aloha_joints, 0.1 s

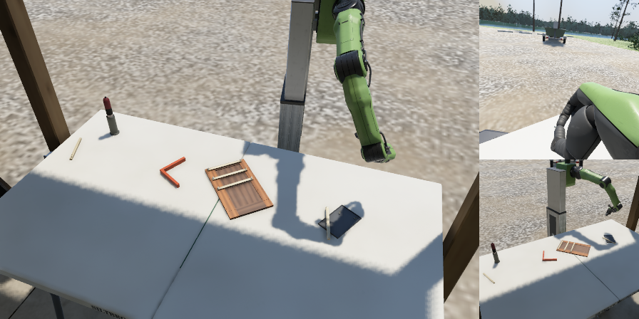R joints -63 88 72 61 72, 226 -473 196, -18 43 -88, 82 56 10, 0, tips 18 39 106, 19 52 108, 7 44 68, -10 41 61. Torso joints 834. Base. Camera -66 -1718 1197, -14 75 -65, 98 18 -1
[-1.108, 1.531, 1.249, 1.072, 1.262, 0.00, 0.018, 0.039, 0.106, 0.019, 0.052, 0.108, 0.007, 0.044, 0.068, -0.010, 0.041, 0.061, 0.834, 0.000, 0.000, 0.000]

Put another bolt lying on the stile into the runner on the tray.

[-1.108, 1.523, 1.241, 1.078, 1.261, 0.00, 0.018, 0.042, 0.104, 0.019, 0.050, 0.107, 0.007, 0.044, 0.068, -0.010, 0.041, 0.062, 0.834, 0.000, 0.000, 0.013]
